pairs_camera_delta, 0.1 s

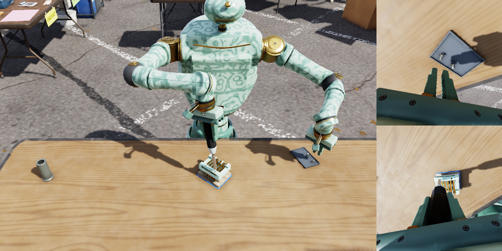R 81 39 1060, 16 85 51, -80 -19 57, 33. L 563 111 1250, 19 64 75, -69 -46 57, 11. Base. Camera 1695, 0 -78 -63

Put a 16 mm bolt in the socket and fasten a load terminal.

R: position x=+0 y=-1 z=+0 rotation rx=+0.6 ry=-0.3 rz=+0.4 grip=-33 | L: position x=+0 y=+0 z=+0 | base forward=+0 left=+0 turn_left=+0.0
